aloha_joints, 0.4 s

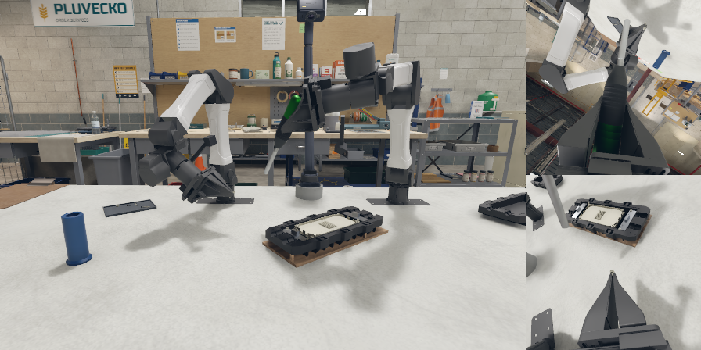R joints -26 3 129 65 42 77, 310 -249 105, 16 75 -64, 95 -29 -11, 2. L joints 37 17 82 14 26 -1, 340 -105 276, -23 -96 -18, 92 -16 -35, 35. Camera 1019 -143 312, -97 -3 -22, -3 100 0
[0.649, 0.301, 1.434, 0.252, 0.449, -0.019, 0.47, -0.455, 0.044, 2.250, 1.130, 0.730, 1.340, 0.02]

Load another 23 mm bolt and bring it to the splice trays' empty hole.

[0.649, 0.301, 1.434, 0.252, 0.449, -0.019, 0.34, -0.264, -0.033, 2.355, 1.161, 0.561, 1.520, 0.01]
